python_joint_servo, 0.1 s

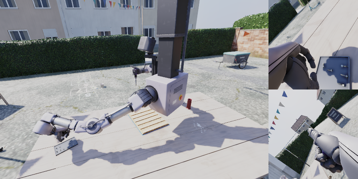R joints 42 31 97 107 -72 48, 572 -192 345, -31 95 1, 95 31 4, 0, tips 65 96 80, 21 35 66, 5 32 61, -11 31 60, -28 42 72. L joints 37 60 50 82 -99 -82, 436 663 46, 1 0 -100, -58 81 -1, 1, tips 15 -35 108, 22 -59 110, 5 -43 74, -11 -40 66, -27 -38 60. Torso joints 292. Base. Camera -439 739 734, 67 -62 -41, -69 -72 -5
right.servo_j([0.729, 0.534, 1.690, 1.868, -1.263, 0.843])
right.gripper.move(0.000)
right.move_thumb(0.065, 0.096, 0.080)
right.move_index(0.021, 0.035, 0.066)
right.move_middle(0.005, 0.032, 0.061)
right.move_ring(-0.011, 0.031, 0.060)
right.move_little(-0.028, 0.042, 0.072)
left.servo_j([0.653, 1.044, 0.871, 1.439, -1.728, -1.432])
left.gripper.move(0.001)
left.move_thumb(0.015, -0.035, 0.108)
left.move_index(0.022, -0.059, 0.110)
left.move_middle(0.005, -0.043, 0.074)
left.move_ring(-0.011, -0.040, 0.066)
left.move_little(-0.027, -0.038, 0.060)
torso.move(0.292)
base.move(0.000, 0.000, 0.000)

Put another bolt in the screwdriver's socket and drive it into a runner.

right.servo_j([0.730, 0.536, 1.692, 1.866, -1.265, 0.844])
right.move_thumb(0.064, 0.096, 0.080)
right.move_index(0.021, 0.038, 0.062)
right.move_middle(0.005, 0.036, 0.056)
right.move_ring(-0.011, 0.033, 0.057)
right.move_little(-0.028, 0.043, 0.071)
left.servo_j([0.494, 1.095, 0.989, 1.567, -1.640, -1.371])
left.move_thumb(0.015, -0.034, 0.109)
left.move_ring(-0.011, -0.040, 0.065)
